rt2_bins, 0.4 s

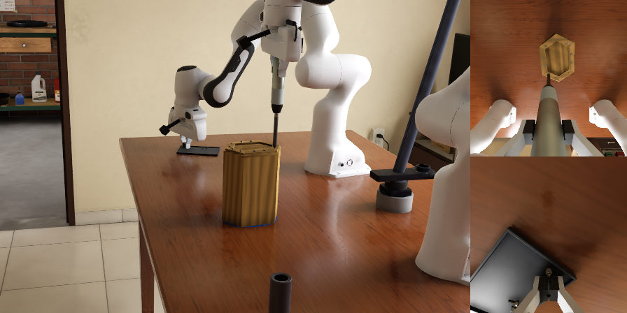R 482 -666 19, 0 -1 -100, 40 -92 1, 2. L 379 35 401, 1 0 -100, 0 -100 0, 31. Camera 859 1436 626, -25 -92 -29, -97 25 3

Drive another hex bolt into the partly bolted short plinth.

0 126 137 158 139 131 92 246 128 129 128 128 128 128 186
